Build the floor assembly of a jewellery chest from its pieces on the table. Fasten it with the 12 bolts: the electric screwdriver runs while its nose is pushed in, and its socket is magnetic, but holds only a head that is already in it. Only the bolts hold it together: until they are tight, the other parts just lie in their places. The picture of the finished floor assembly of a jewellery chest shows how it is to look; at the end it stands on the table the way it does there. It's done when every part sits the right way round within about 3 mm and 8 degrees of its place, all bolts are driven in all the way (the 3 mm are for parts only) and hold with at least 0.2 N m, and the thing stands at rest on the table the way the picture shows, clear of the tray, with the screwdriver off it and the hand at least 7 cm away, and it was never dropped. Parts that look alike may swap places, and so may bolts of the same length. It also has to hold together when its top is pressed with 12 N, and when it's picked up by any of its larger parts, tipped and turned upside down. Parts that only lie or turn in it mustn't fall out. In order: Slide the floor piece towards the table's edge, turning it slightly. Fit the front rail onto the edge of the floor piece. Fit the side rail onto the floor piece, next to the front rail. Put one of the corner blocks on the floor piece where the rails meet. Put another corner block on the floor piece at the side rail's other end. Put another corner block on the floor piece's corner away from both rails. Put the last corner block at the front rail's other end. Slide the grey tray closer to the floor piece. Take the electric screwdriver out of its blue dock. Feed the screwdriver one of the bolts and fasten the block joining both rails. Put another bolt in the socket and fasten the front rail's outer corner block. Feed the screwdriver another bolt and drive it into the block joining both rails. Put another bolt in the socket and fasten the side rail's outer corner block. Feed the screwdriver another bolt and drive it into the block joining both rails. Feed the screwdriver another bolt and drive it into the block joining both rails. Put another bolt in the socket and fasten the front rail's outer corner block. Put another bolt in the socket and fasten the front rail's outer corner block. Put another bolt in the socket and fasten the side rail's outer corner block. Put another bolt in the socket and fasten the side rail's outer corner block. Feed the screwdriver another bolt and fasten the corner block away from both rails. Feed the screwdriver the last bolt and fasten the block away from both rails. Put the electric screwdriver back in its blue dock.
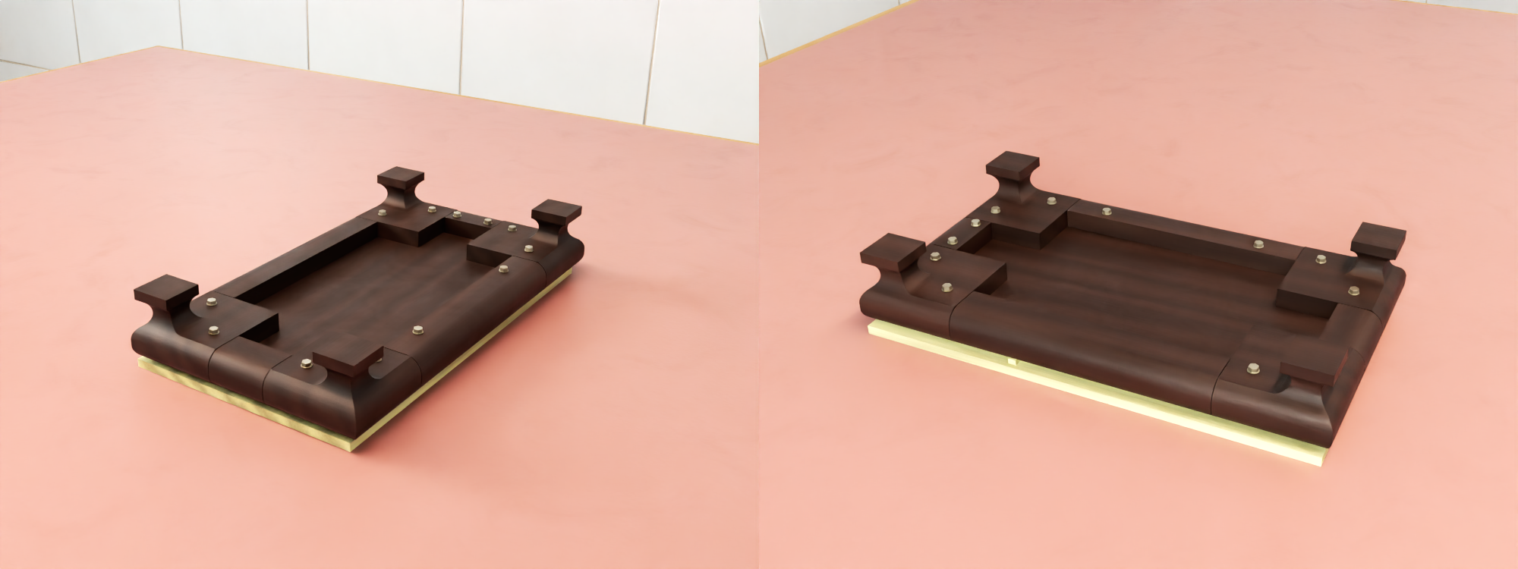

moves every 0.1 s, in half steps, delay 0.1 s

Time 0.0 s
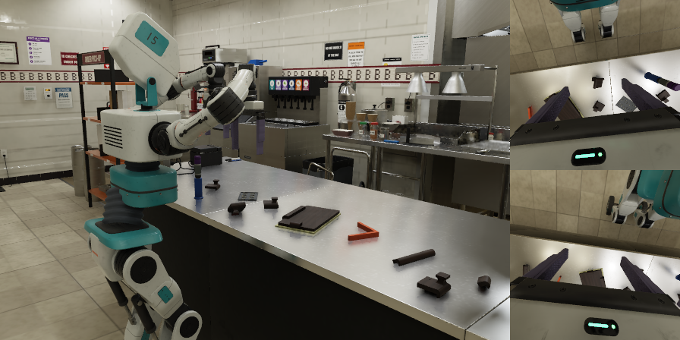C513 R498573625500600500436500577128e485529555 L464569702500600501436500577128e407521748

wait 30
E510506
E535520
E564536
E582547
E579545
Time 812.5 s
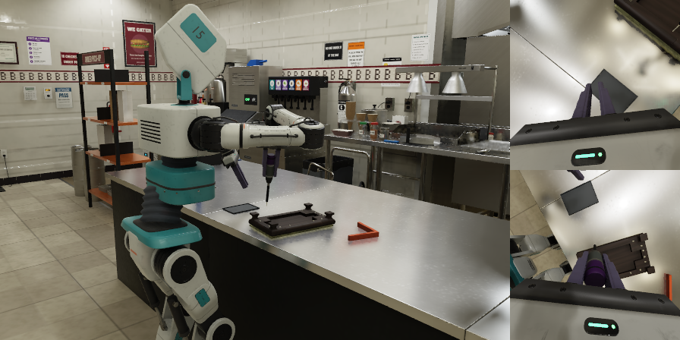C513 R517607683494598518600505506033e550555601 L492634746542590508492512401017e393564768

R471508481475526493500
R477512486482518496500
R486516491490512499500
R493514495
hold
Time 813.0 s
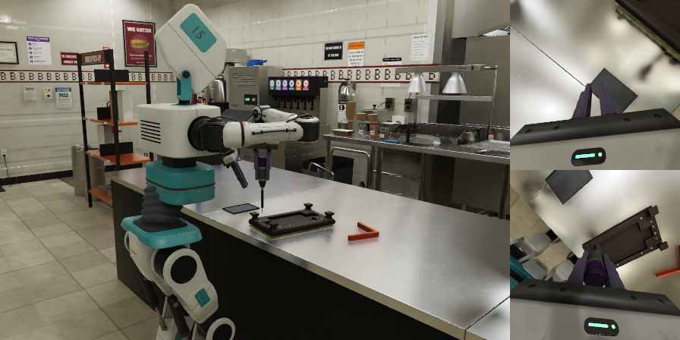C513 R511611679500600501599500486033e548551614 L492634746542591508492512401017e394564768

R500500500500500500500
hold
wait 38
R500502500
R501508498
R501512498
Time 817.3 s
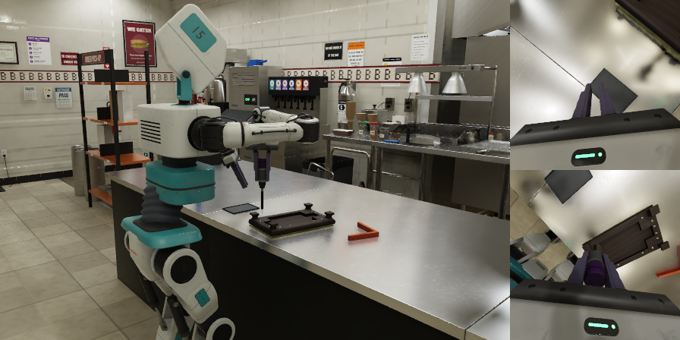C513 R511612679500600501599500486033e548552614 L492634746542591508492512401017e394564768

R501512498
R501512498
R500510500
R500510500
R502508501
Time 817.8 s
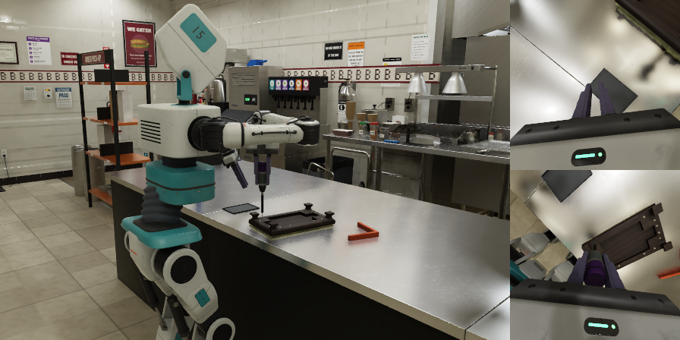C513 R511615679500600501599500486033e548554614 L492634746542591508492512401017e394564768

R502506501
R500504500
hold
hold
hold
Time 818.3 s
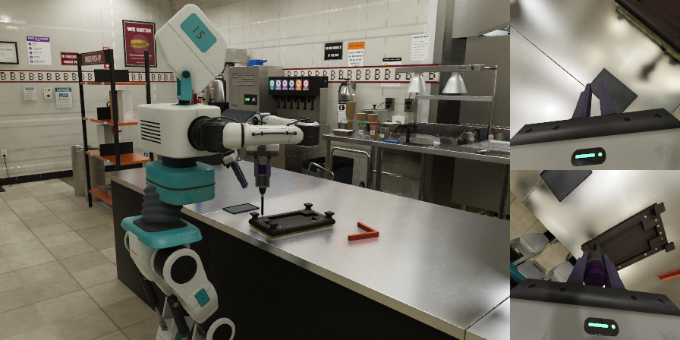C513 R511617679500600501599500486033e548555614 L492634746542591508492512401017e394564768

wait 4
R500500500
R500504500
R500506500
R501508498
R500508500
R500510500
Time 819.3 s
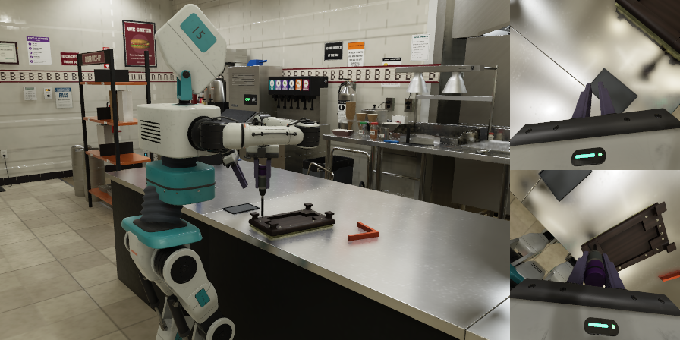C513 R512619679500600501599501486033e548556613 L492634746542591508492512401017e394564768

R501512498
R501514498
R501512498
R501512498
hold
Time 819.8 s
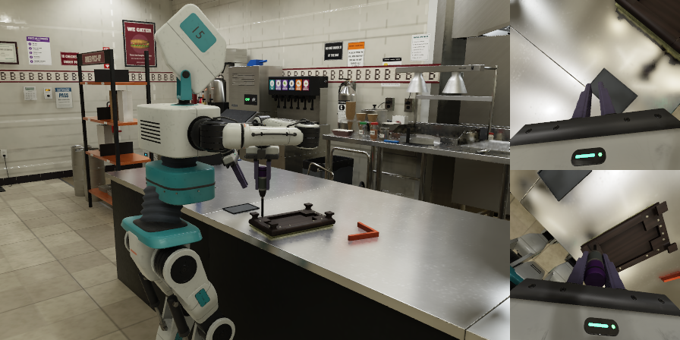C513 R511620679500600501599500486033e548557613 L492634746542591508492512401017e394564768

R501512498
hold
R501512498
hold
R500512500
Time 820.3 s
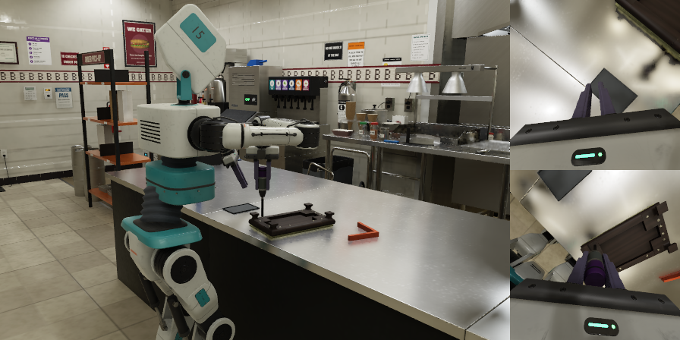C513 R511620679500600501599500486033e548557613 L492634746542591508492512401017e394564768

hold
hold
hold
R500512500
hold
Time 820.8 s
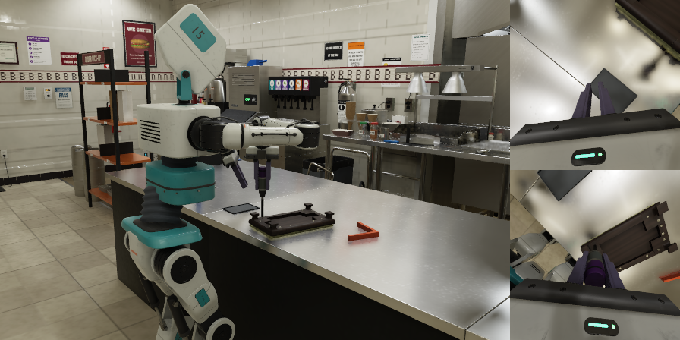C513 R511621679500600501599500486033e548557614 L492634746542591508492512401017e394564768

R501512498
hold
hold
R500512500
hold
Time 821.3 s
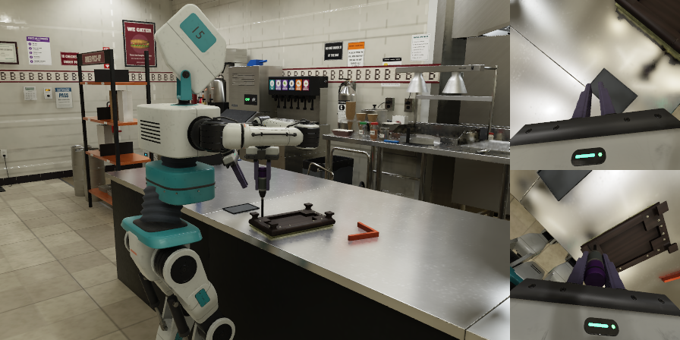C513 R511621679500600501599500486033e548557613 L492634746542591508492512401017e394564768

hold
hold
hold
hold
hold
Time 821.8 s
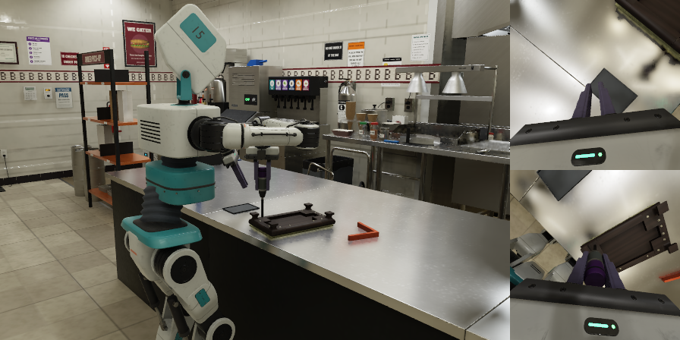C513 R511621679500600501599500486033e548557614 L492634746542591508492512401017e394564768

R501512498
hold
hold
hold
hold
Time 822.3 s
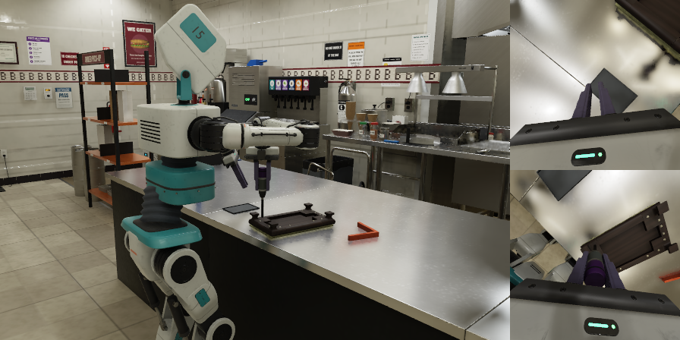C513 R511621679500600501599500486033e548557613 L492634746542591508492512401017e394564768

hold
R500512500
hold
R501512498
R501512498
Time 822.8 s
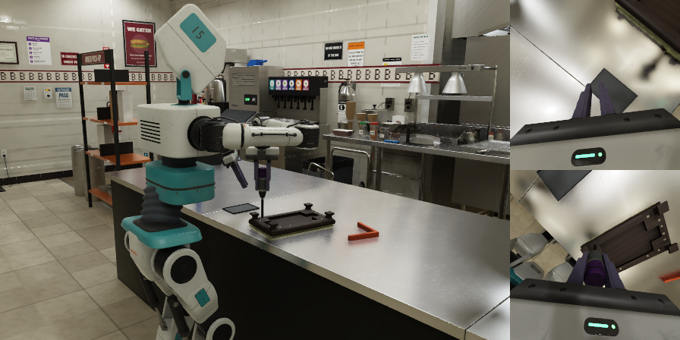C513 R511621679500600501599500486033e548557614 L492634746542591508492512401017e394564768

hold
hold
R500512500
hold
R501512498
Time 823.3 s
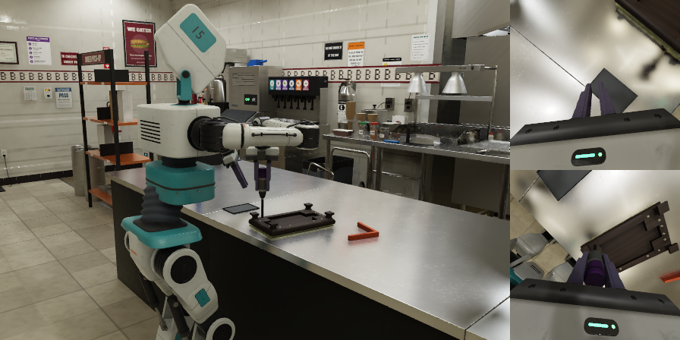C513 R511621679500600501599500486033e548557613 L492634746542591508492512401017e394564768

hold
hold
hold
R500512500
hold
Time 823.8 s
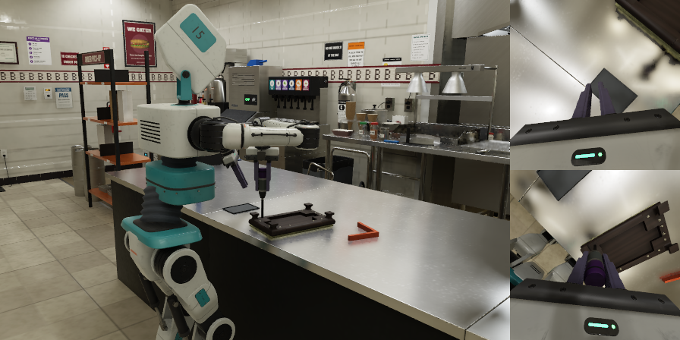C513 R511622679500600501599500486033e548557613 L492634746542591508492512401017e394564768

R501512498
hold
R501512498
hold
R500512500
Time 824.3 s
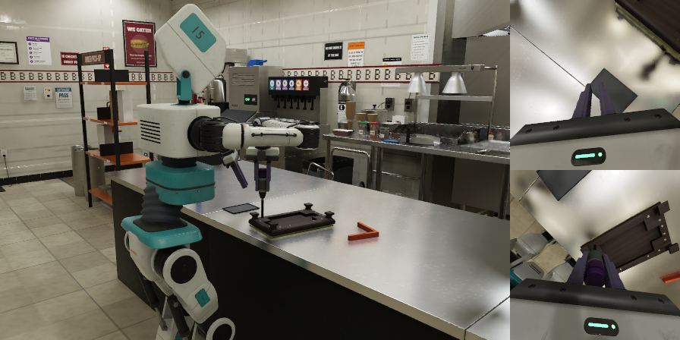C513 R511622679500600501599500486033e548558613 L492634746542591508492512401017e394564768

hold
hold
hold
hold
hold
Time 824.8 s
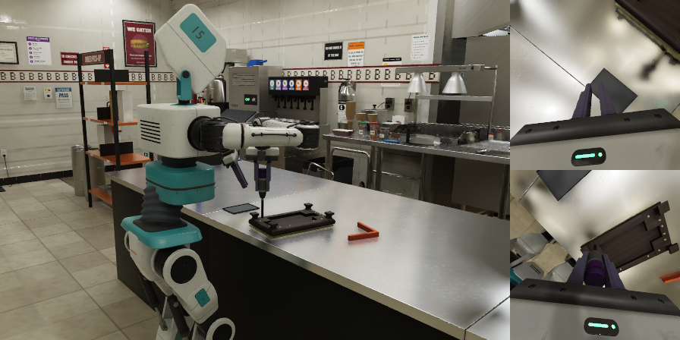C513 R511622679500600501599500486033e548558613 L492634746542591508492512401017e394564768

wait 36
L498496499499498502500
R501510498 L494482498498494506500
R501508498 L487464493497490509500
R501504498500498500500 L480448491493486513500
R501498498 L476434489492482516500
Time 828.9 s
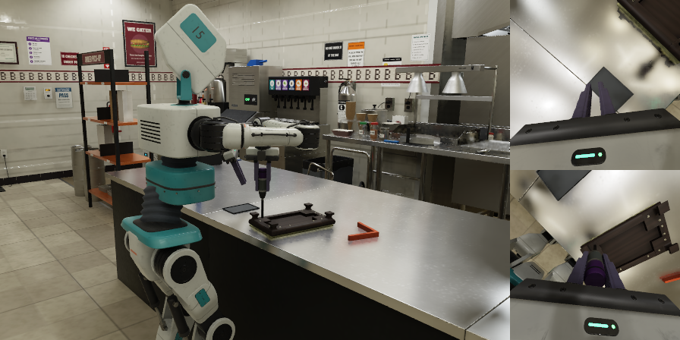C513 R511622679500600501599501487033e548558613 L489628745537593508498510400017e395562768

R501494498498498499500 L472426488491478518500
R501486498 L472422488491478520500e527458501
R501474498 L471422486491478520500
R504462495 L472422484491476520500
R510456489 L471424486492476523500
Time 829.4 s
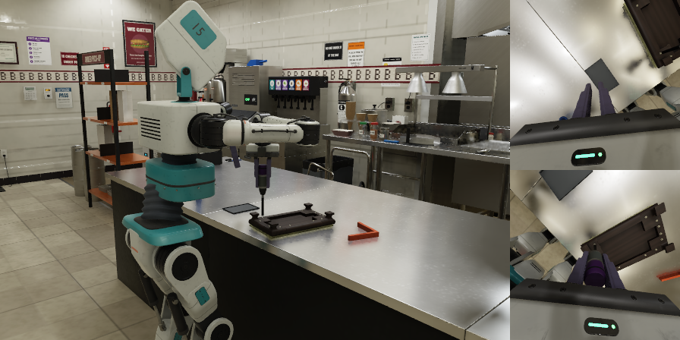C513 R512617678500600500599500488033e548554613 L482607742519598506517502401017e400552768

R522448478500502500500 L473424486493478521500
R535444468500504500500 L474428484491480518500e524460492
R544444460500506500500 L477436486492484516500
R551444452500506500500 L484450490495486513500
R551444450500506500500 L491468495497492508500e508474494
